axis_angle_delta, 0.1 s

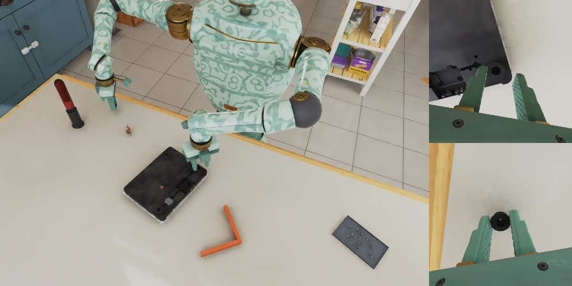R 333 -458 794, 0 0 -100, 86 50 0, 24. L 477 8 823, 0 0 -100, -72 70 0, 34. Base. Camera 1014 247 1671, -59 -21 -78, -39 92 4

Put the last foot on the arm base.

right position: 1.4 1.5 3.3; rotation: 0.03 0.02 1.00 1.3; gripper: 2.1
left position: -0.7 3.6 2.2; rotation: 0.01 0.00 1.00 5.8
base: 0.0 0.0 0.0
